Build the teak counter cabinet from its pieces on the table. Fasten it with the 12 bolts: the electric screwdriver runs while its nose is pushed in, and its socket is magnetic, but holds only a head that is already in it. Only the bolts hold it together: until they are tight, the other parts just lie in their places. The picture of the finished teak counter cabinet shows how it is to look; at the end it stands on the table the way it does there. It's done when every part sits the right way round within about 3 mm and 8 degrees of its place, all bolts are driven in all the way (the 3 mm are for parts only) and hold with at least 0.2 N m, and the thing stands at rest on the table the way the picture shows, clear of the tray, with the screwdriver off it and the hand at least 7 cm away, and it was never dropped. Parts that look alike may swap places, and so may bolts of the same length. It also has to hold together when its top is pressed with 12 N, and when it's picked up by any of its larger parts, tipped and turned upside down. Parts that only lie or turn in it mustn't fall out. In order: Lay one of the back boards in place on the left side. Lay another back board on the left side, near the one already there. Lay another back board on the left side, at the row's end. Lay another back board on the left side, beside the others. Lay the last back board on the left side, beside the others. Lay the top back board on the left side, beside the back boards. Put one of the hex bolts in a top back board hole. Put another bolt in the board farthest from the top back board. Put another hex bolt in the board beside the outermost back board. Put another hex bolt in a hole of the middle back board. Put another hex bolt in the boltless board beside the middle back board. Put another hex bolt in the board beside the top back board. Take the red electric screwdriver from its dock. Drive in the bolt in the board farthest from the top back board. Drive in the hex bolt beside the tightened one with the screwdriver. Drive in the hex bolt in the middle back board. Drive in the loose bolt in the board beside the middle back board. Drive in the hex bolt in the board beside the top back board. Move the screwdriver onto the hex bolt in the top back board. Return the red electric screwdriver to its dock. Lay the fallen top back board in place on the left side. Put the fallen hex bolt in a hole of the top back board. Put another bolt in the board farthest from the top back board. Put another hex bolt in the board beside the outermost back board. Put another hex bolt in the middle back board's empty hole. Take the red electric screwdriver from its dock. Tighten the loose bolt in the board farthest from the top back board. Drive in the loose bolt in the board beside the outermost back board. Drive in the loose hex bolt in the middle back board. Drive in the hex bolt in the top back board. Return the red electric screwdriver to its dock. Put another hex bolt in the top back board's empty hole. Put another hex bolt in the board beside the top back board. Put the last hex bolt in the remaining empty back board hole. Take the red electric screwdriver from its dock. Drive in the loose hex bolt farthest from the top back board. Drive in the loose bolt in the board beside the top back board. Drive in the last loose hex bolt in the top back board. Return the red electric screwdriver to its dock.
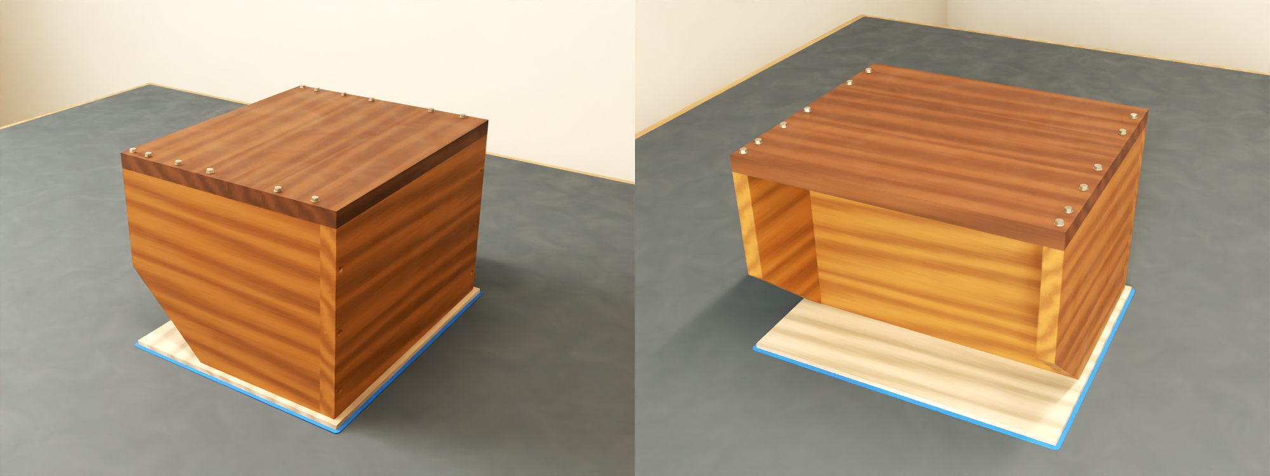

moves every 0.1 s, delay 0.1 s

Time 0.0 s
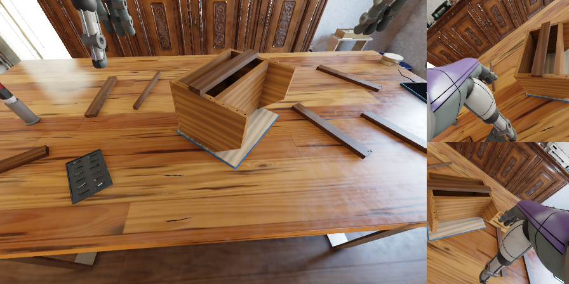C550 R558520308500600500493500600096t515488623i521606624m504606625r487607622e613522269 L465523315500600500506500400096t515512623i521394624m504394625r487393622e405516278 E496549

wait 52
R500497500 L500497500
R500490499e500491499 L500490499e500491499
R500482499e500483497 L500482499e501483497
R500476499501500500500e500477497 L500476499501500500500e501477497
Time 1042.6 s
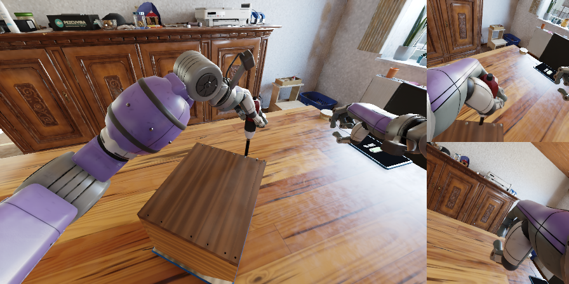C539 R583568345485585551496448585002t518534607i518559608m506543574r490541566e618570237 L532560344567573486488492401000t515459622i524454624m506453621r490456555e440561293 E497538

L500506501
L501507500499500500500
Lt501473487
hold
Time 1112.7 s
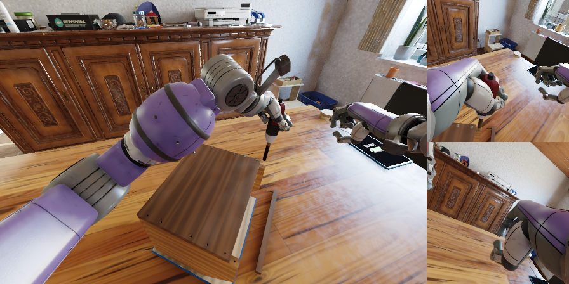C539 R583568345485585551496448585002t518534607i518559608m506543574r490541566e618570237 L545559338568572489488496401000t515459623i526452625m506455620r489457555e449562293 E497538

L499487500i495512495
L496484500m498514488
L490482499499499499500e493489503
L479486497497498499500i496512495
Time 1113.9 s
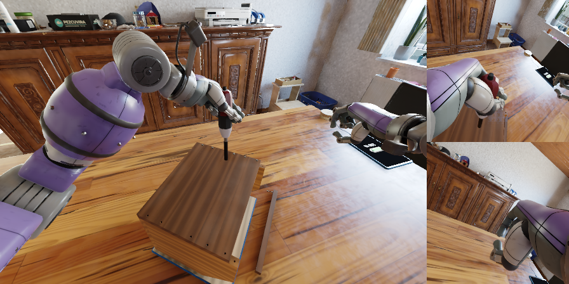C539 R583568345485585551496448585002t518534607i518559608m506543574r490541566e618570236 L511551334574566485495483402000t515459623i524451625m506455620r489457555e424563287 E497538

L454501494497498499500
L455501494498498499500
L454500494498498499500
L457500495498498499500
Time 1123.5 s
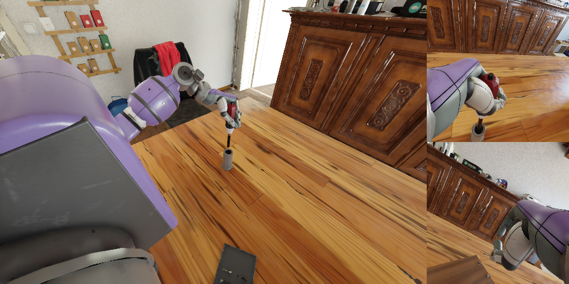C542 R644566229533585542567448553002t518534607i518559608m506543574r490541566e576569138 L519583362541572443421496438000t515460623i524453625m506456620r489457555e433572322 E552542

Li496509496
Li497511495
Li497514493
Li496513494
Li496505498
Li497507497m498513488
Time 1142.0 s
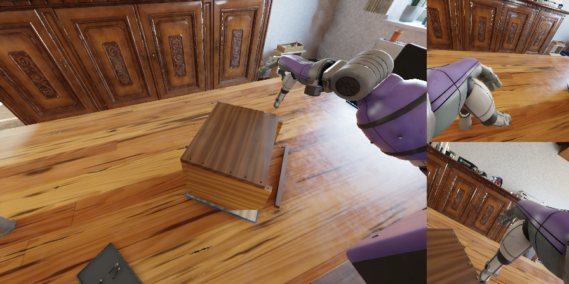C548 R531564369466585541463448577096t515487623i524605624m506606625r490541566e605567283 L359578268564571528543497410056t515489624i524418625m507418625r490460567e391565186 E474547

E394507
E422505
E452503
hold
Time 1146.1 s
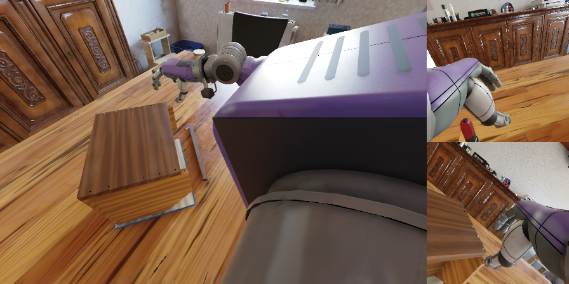C550 R468576363457587526418451528054t515512625i524580626m506582626r490541566e573569321 L359570197500587549585526455056t515489624i524418625m507418625r490460567e438567131 E441549

R530534497504491488500t500502500i500495500m500495500 L501488529493495522500
R527537496502489487500t500502500m500496500 L501489528493495521500
R522541495500487486500t500500499m500498500 L501491522495497517500
R517541495498486485500t500501500m500499500r500500499 L500495512497498510500
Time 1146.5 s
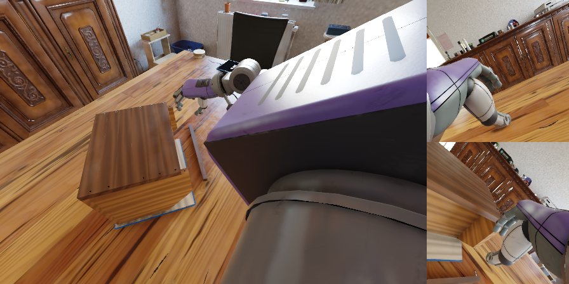C550 R481592361469592526407465512042t515517625i524574626m506575626r490541566e583566314 L359565209468587539576548457056t515489624i524418625m507418625r490460567e438570132 E441549

R511543494495484484500t500502500i500501500r500499500 L499497506499499505500
R504543493493483484500i500500499m500499500
R498540493491483486500r500500501
R494537492490483487500e471484532
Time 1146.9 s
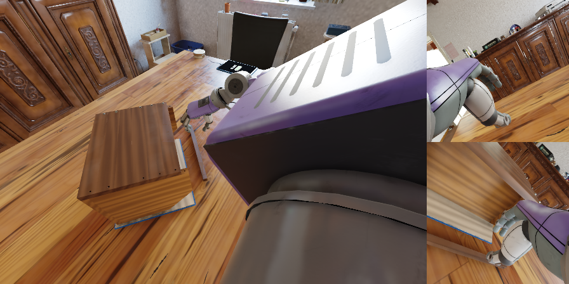C550 R485611358487598513401488490040t515519624i524574625m506574625r490540566e581559320 L358563212462585537574552457056t515489624i524418625m507418625r490460567e438571134 E441549

R495529494492486489500i500500501
R497519497495491493500
R498511498497495497500
R499503499499499499500
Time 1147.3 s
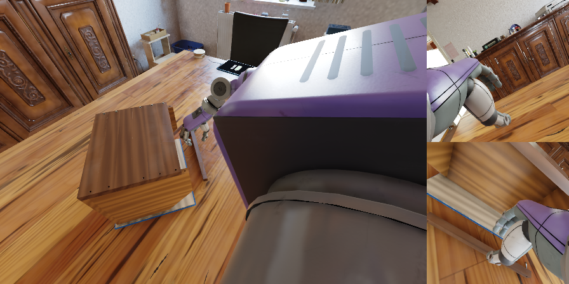C550 R484622355499600501404500473039t515520624i524574626m506574625r490540566e570554331 L358563212462585537574552457056t515489624i524418625m507418625r490460567e438571134 E441549

hold
hold
hold
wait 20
R500502500
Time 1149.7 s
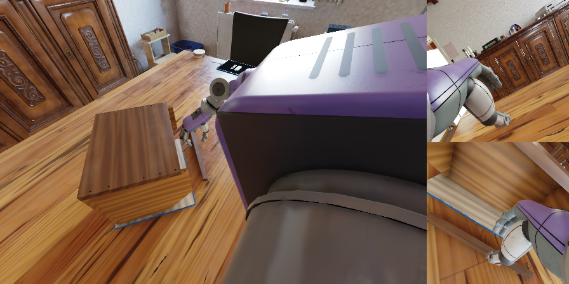C550 R484623355500600500404500473039t515520624i524574626m506574625r490540566e569554331 L358563212462585537574552457056t515489624i524418625m507418625r490460567e438571134 E441549

R500506500
R501511500
R501516500
R501517500
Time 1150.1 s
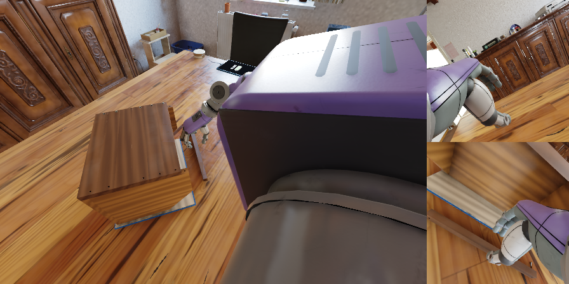C550 R484626355500600500404500473039t515520624i524574626m506574625r490540566e569556331 L358563212462585537574552457056t515489624i524418625m507418625r490460567e438571134 E441549

R501518500
R500516500
R500512500
R500508500
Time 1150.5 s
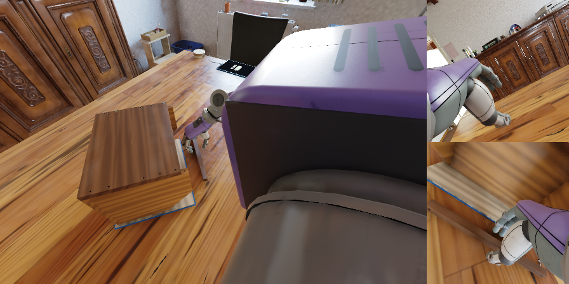C550 R484633355500600500404500473039t515520624i524574626m506574625r490540566e567562329 L358563212462585537574552457056t515489624i524418625m507418625r490460567e438571134 E441549

R500505500
R500503500
hold
hold
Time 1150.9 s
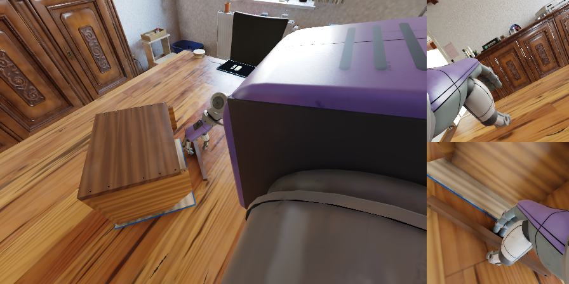C550 R484635355500600500404500473039t515520624i524574626m506574625r490540566e567564329 L358563212462585537574552457056t515489624i524418625m507418625r490460567e438571134 E441549

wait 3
Rt500505500i500494500m500495500
Ri500493500
Rt500505500i500493500m500494500
Rt500505500i500493500m500494500
Rt500504500i500493500m500495500
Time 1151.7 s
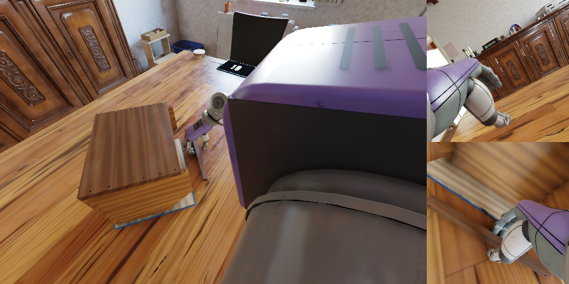C550 R484635355500600500404500473027t515525624i524566626m506568626r490540566e567564329 L358563212462585537574552457056t515489624i524418625m507418625r490460567e438571134 E441549

Rt500504500i500493500m500494500
Rt500505500i500497499m500494500
Rt500505500m500494500
Rt500505500m500494500
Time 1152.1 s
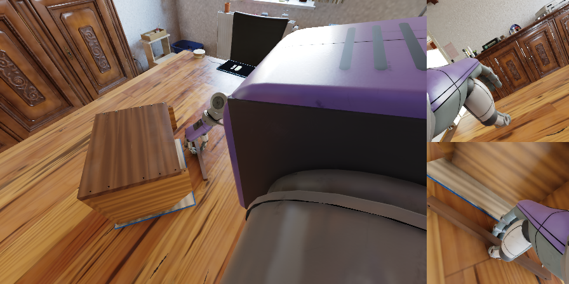C550 R484635355500600500404500473015t515530625i524560626m506560626r490540566e567564329 L358563212462585537574552457056t515489624i524418625m507418625r490460567e438571134 E441549

Rt500503500m500494500
Rt500506498i499497499m500497498r500500499
Rt501513495i499494498m499494496r500500497
Rt502520493i498491497m499491494
Rt501518494r500500497
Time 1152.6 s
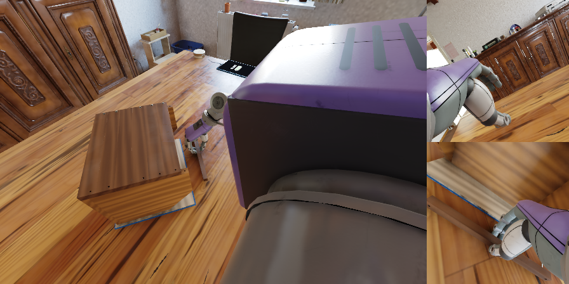C550 R484635355500600500404500473011t515532624i524559625m506558626r490540565e567564329 L358563212462585537574552457056t515489624i524418625m507418625r490460567e438571134 E441549

Rr500500497
R500500500r500500497
Rr500500497
Rr500500497
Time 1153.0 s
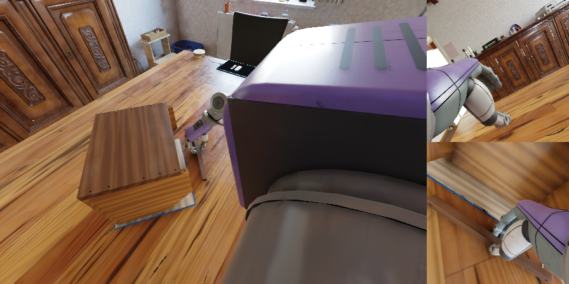C550 R484635355500600500404500473010t515533624i523558625m506558625r490540561e567564329 L358563212462585537574552457056t515489624i524418625m507418625r490460567e438571134 E441549

hold
Rr500501497
hold
hold
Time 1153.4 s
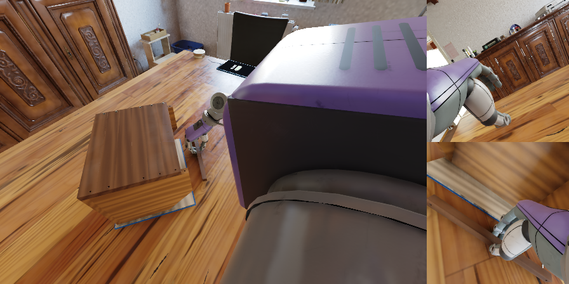C550 R484635355500600500404500473010t515533624i523558625m506558625r490541558e567564329 L358563212462585537574552457056t515489624i524418625m507418625r490460567e438571134 E441549

Rr500501499
hold
Rr500502499
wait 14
Rt500517494
hold
hold
hold
R501500500
R502499500
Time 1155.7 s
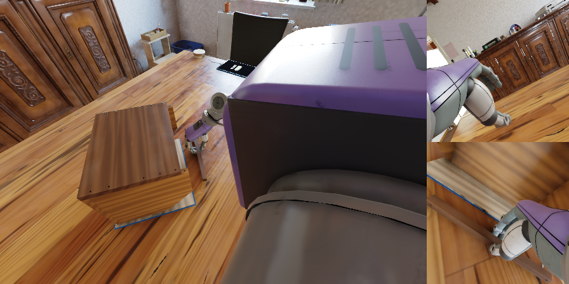C550 R484635355500600500404500473010t515533624i523558625m506558625r490543555e567564329 L358563212462585537574552457056t515489624i524418625m507418625r490460567e438571134 E441549

R503499501
R504499502
R506500502
R507500502
